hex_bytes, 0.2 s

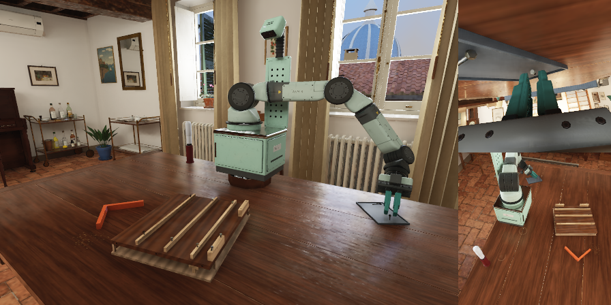R 520 381 727, -44 62 -65, 83 0 -56, 13. Camera 406, 0 24 97, 100 1 0

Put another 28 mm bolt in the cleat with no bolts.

80F80080C800800800DBA
